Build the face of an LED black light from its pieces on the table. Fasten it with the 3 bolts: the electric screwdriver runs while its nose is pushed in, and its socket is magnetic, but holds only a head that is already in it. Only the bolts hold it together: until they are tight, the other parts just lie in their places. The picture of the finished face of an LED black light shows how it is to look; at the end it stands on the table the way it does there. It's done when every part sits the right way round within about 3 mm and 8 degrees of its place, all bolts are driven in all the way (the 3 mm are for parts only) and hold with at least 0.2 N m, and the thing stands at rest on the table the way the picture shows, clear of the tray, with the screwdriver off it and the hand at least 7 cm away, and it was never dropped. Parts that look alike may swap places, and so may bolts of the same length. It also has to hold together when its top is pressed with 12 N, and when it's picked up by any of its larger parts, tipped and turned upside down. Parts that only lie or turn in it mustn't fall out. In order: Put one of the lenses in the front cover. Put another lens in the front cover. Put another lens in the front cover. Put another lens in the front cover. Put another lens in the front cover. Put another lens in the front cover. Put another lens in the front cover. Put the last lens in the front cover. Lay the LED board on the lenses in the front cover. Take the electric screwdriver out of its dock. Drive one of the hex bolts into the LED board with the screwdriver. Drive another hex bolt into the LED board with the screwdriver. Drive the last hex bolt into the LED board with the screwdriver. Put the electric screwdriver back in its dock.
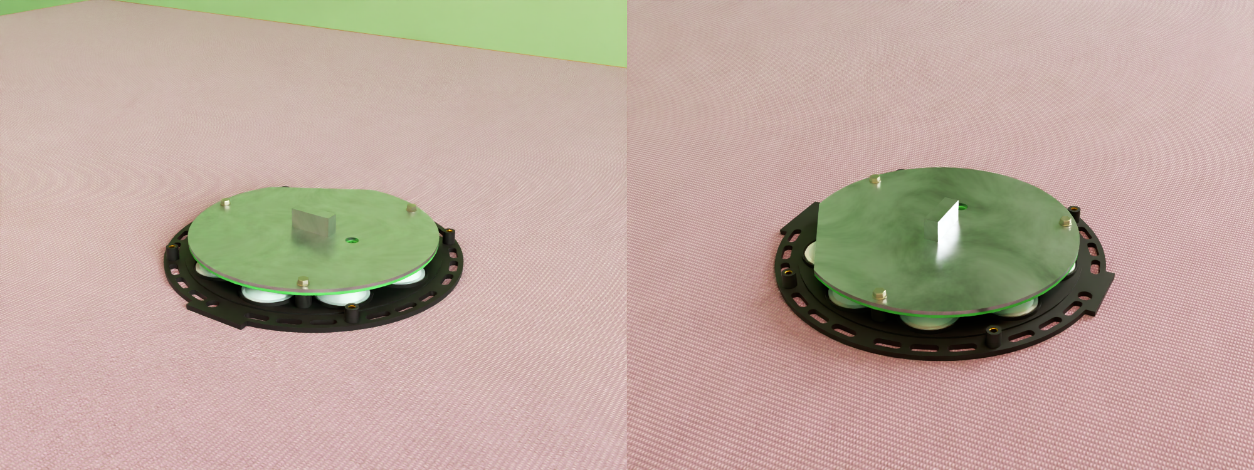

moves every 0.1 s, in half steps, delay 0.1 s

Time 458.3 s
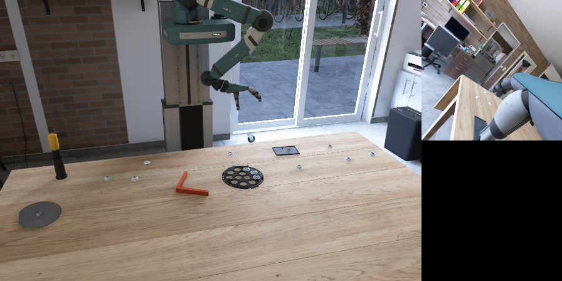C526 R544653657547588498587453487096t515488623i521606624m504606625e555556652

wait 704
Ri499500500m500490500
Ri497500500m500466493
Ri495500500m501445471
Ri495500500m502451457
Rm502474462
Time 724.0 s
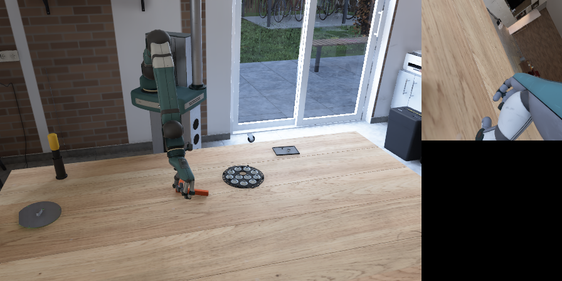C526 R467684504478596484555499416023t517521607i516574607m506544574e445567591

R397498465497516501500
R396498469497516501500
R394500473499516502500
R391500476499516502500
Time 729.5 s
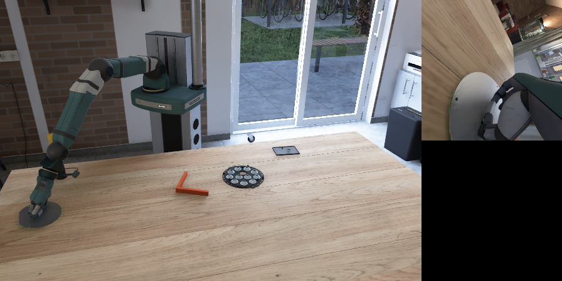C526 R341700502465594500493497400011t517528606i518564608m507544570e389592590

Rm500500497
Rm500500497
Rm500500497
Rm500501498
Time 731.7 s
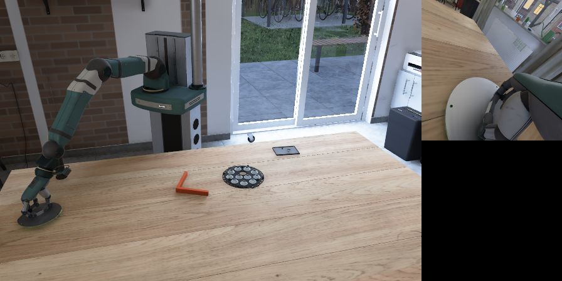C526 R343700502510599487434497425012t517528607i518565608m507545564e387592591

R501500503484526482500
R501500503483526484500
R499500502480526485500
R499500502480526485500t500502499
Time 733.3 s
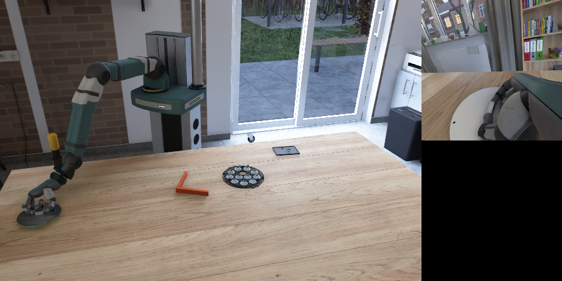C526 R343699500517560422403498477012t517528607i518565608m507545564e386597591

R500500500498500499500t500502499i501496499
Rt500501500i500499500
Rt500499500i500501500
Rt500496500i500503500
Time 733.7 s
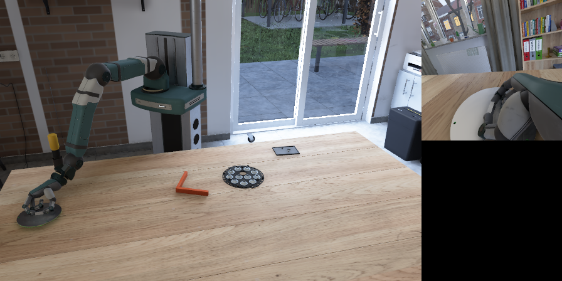C526 R343699500517559421403498478013t517527607i517565608m507545564e386597591

Rt499494501i499505499
Rt499493500i499507500m500499505
Rt499497499i499505500m500499507
Rt500499499m500499507
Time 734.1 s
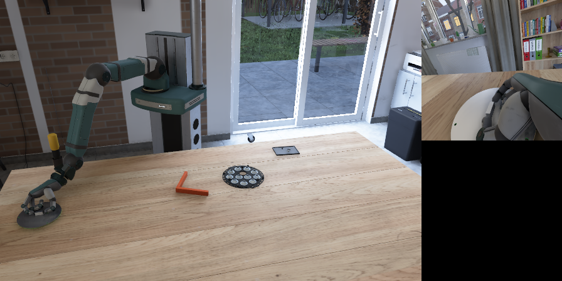C526 R343699500517559421403498478022t516521607i517571608m507544567e386597591

Rm500500505
Rm500500503
Rm500500502
hold
hold
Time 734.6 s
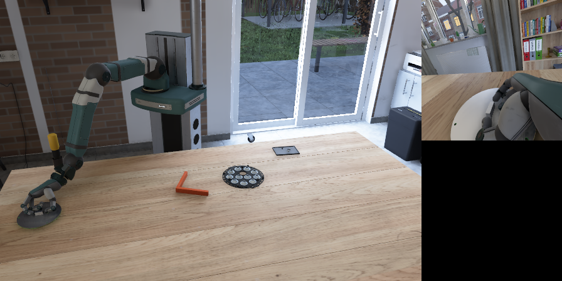C526 R343699500517559421403498478022t517521607i517573608m506543574e386597591

Rm500500501
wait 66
R500498500502500501500i500501500
R501494498507496503500
R500494496516494504500
R499496497521490507500
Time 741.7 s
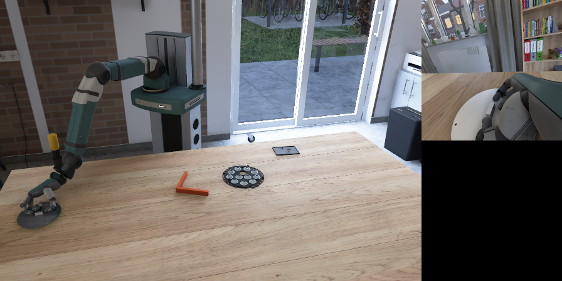C526 R343699500518564425403498475023t517521607i516573608m506543574e386595591

R500498500527486509500
R500498500530484511500
R501498498530482511500
R499498497528480512500
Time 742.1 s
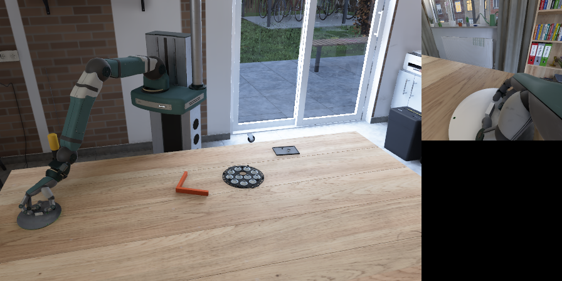C526 R343699500520579442407497464023t517521607i517574608m506543574e386592591

R498498499527480513500
R498498499527478513500
R501498498525476513500
R501498498522476514500
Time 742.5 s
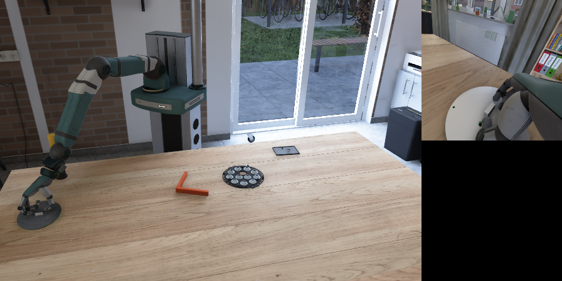C526 R343699501520591463415497448023t517521607i517574608m506543574e387591591

R498500499520476515500
R500500500519474517500
R501500498519472517500
R501500498517472516500
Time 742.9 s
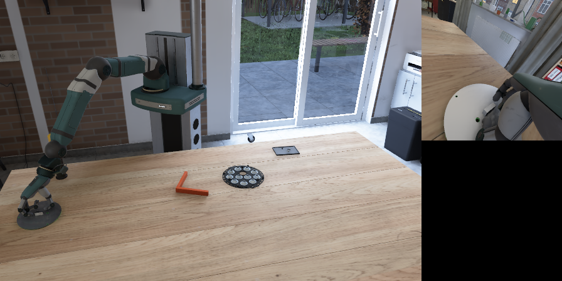C526 R343699501514597480427496432023t517521607i517574608m506543574e387592591

R501500498516474518500
R501498498515472517500
R501498498514472519500
R501498498512472518500
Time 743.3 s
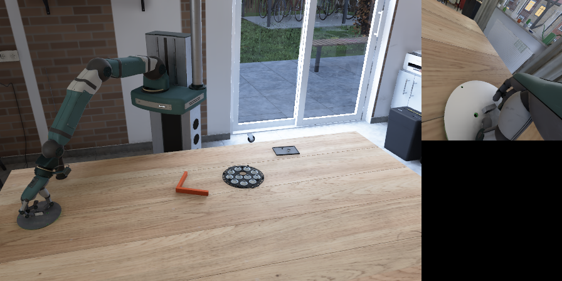C526 R343699502505600492441496419023t517521607i517574608m506543574e387592591

R501498498511472520500
R501500498511472520500
R500500500509472521500
R500500500509472521500
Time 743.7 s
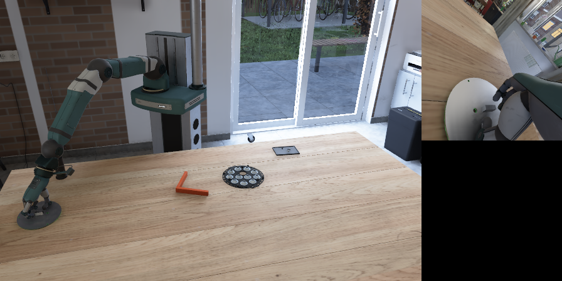C526 R342699502489599500463496407023t517521607i517574608m506543574e388593590

R500500500509472521500
R502500501506472522500
R502500501503474523500
R502500501503474523500
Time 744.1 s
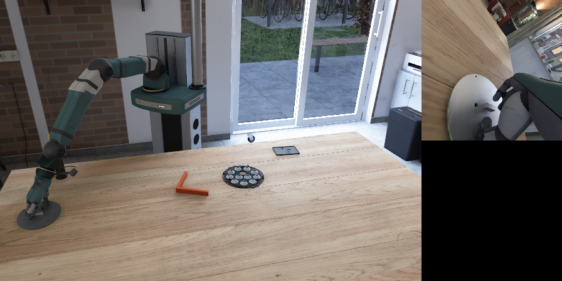C526 R342699502475597501482497402023t517521607i517574608m506543574e389592590

R501500498503474525500
R503500499502474527500
R502498501500476526500
R502500501499478523500
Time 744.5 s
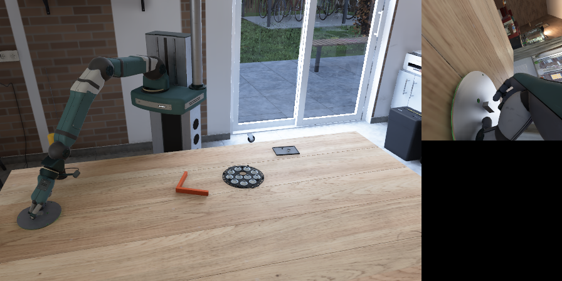C526 R341699501457590496502497400023t517521607i517574608m506543574e390591590

R502500501500482522500t501505500i501495500
R500500500499488517500
R500500500498492510500i500495500
Rt500502500i500497500
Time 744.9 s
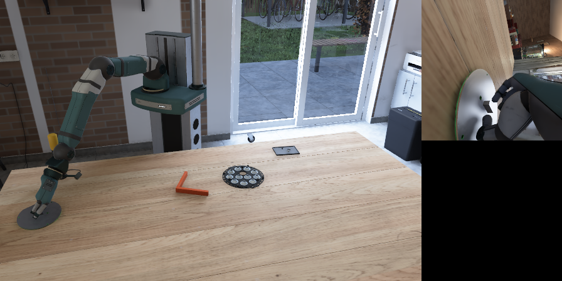C526 R341699501445583489514497401017t517525607i517569608m506543574e391590589

Ri500498500
R500500500500500500500t500502500
Rt500500499i501497499m500500499
Rt500502499i501495499m500500497
Rt500501500i499500500m499500500
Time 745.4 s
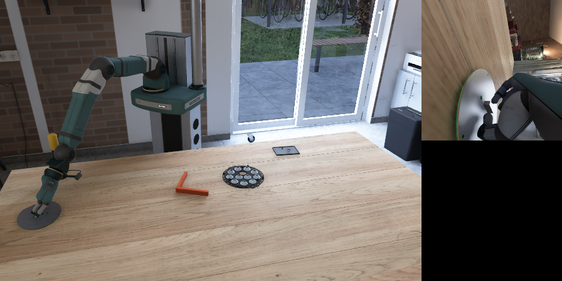C526 R341699501444582489515497401012t517527606i518565607m507543573e391591589

Ri499502500m500500501
hold
Rt500499500i500501500
hold
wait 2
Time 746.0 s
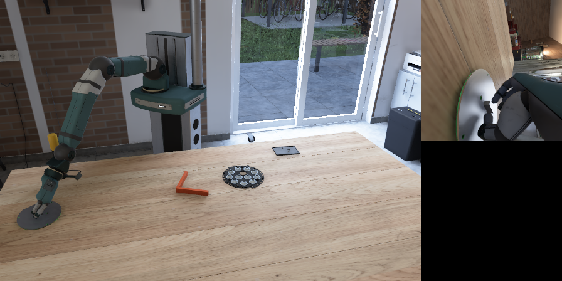C526 R341699501444582489515497401013t517527606i517567607m507543574e391591589

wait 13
R498504499
R499508497t500505500i500496500
hold
R500502500i500495500
Ri501495500
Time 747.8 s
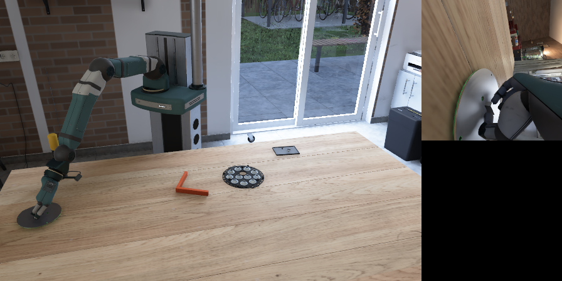C526 R341700501444582489515497401007t517531606i518563607m507543574e391592589

Rt500501500
Rt500501500i500495500
Rt500502500i500495500
Rt500503500
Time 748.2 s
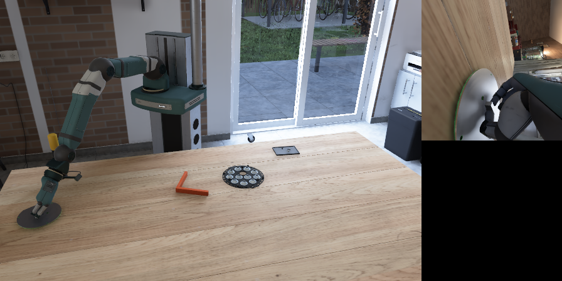C526 R341700501444582489515497401003t517533606i518558608m507543574e391592589

Rt501504500i501495500
Ri500501500
Rt500499499i500499499
Rt500501498i500497498m500500498
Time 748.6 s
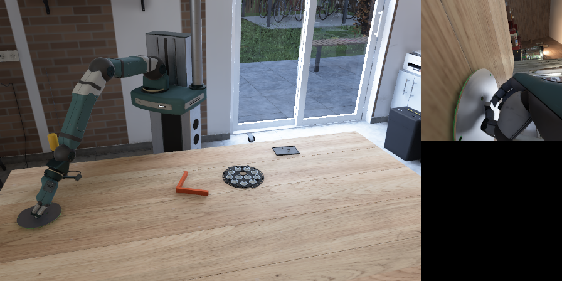C526 R341700501444582489515497401000t517536607i519556608m507543574e391592589

Rt501502498i501495498m500500497
Rm500500497
Rm500500497
Rt500503499m500500497
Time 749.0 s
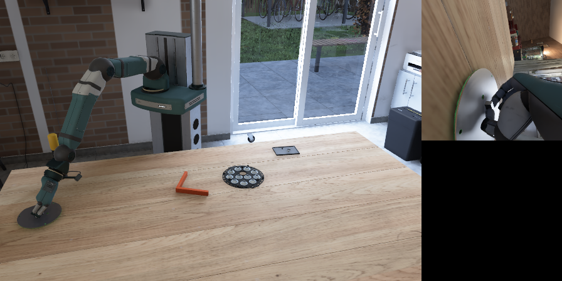C526 R341700501444582489515497401000t518535605i519555607m507544571e391592589

Rm500500497
Rm500500497
Rm500500497
Rm500500497
R500500500500504494500m500500497
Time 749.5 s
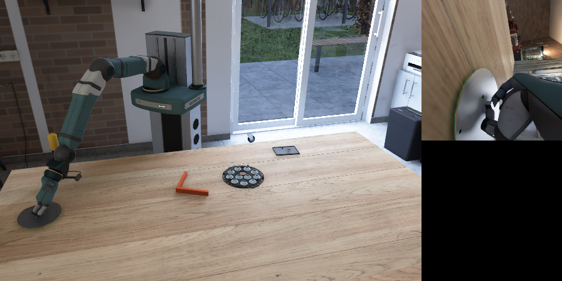C526 R341700501444582489515497401000t518536606i519555607m507544566e391592589

R500500500501508487500m500501498
R497500501501514481500i500496498
R497500501501518477500
R498500499500522474500
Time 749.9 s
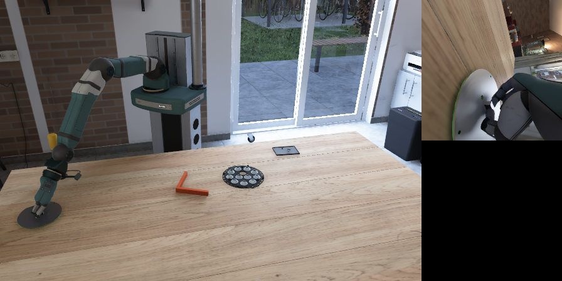C526 R341700501453588494507497400000t518536606i519555607m507544564e390592589

R500500500500524474500
R500498500498526473500i501496498
R498498499497528475500
R497498501495528476500
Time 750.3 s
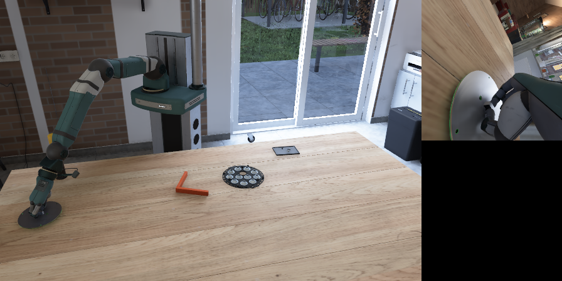C526 R342700501468595500490497401000t518535606i519555608m507545564e389593590

R497500501494528478500
R497500501494528478500
R500498500492528477500
R500500500491528479500
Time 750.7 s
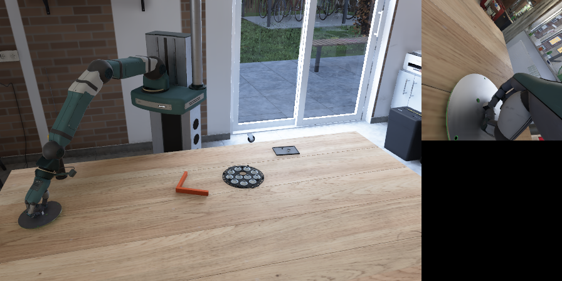C526 R342700501487599501466497406000t518535606i519555608m507545564e388594590

R499500502491528479500
R499500502489530480500
R499500502486530481500
R499500502486528481500
